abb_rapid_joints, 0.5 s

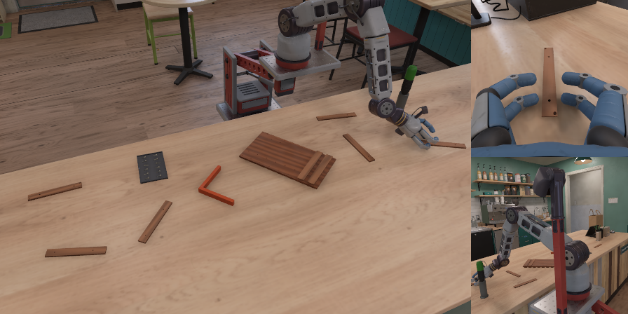R joints -6 57 98 110 48 -62, 984 242 24, 45 74 -50, 86 -51 0, 35, tips 18 -26 131, 18 26 131, -18 26 131, -18 -26 131. Torso joints 355. Base. Camera 1754 -883 928, -70 28 -66, 38 93 0
MoveAbsJ [-5.6,57.0,97.7,109.9,47.8,-62.5], vmax, fine, tool0;
g_MoveTo 35.2;
Set_thumb [18.4,-25.6,130.7];
Set_index [18.4,25.6,130.8];
Set_middle [-18.4,25.5,130.8];
Set_ring [-18.4,-25.6,130.7];
Set_torso [355.0];
Set_base [0.0,0.0,0.0];

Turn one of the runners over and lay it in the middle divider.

MoveAbsJ [-5.6,57.6,97.5,110.1,47.9,-62.9], vmax, fine, tool0;
g_MoveTo 35.4;
Set_thumb [18.4,-25.0,130.9];
Set_index [18.4,25.8,131.0];
Set_middle [-18.4,25.8,131.0];
Set_ring [-18.4,-25.8,131.0];
Set_base [-0.1,-0.2,0.0];
